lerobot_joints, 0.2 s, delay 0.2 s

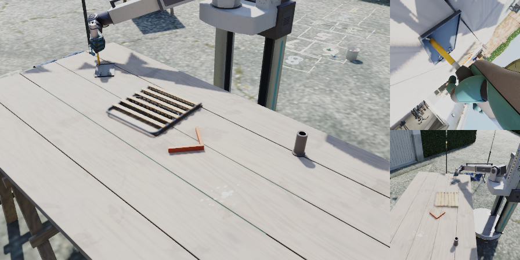R joints 53 70 252 68 -98 146, 622 -398 107, 95 28 -14, -31 90 -30, 0, tips 36 66 102, 19 31 73, 6 29 74, -8 26 69, -21 27 69. Torso joints 691. Base. Camera 1573 1208 853, -61 -56 -56, -68 73 1
{"j1.pos": 52.9, "j2.pos": 70.0, "j3.pos": 252.1, "j4.pos": 68.2, "j5.pos": -98.0, "j6.pos": 146.4, "grip.pos": 0, "thumb_x.pos": 36.1, "thumb_y.pos": 65.6, "thumb_z.pos": 101.6, "index_x.pos": 18.8, "index_y.pos": 31.5, "index_z.pos": 73.4, "middle_x.pos": 5.5, "middle_y.pos": 29.2, "middle_z.pos": 74.1, "ring_x.pos": -8.4, "ring_y.pos": 25.7, "ring_z.pos": 69.3, "little_x.pos": -21.0, "little_y.pos": 27.0, "little_z.pos": 69.2, "t1.pos": 691.0, "forward.pos": 0.0, "left.pos": 0.0, "turn_left.pos": 0.0}

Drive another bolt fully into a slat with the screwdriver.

{"j1.pos": 52.6, "j2.pos": 70.4, "j3.pos": 262.1, "j4.pos": 66.9, "j5.pos": -100.5, "j6.pos": 145.3, "grip.pos": 0, "thumb_x.pos": 34.2, "thumb_y.pos": 68.4, "thumb_z.pos": 100.5, "index_x.pos": 19.3, "index_y.pos": 31.4, "index_z.pos": 63.5, "middle_x.pos": 5.6, "middle_y.pos": 29.5, "middle_z.pos": 73.8, "ring_x.pos": -7.4, "ring_y.pos": 28.7, "ring_z.pos": 53.3, "little_x.pos": -17.8, "little_y.pos": 28.1, "little_z.pos": 48.3, "t1.pos": 691.0, "forward.pos": 0.0, "left.pos": 0.0, "turn_left.pos": 0.0}
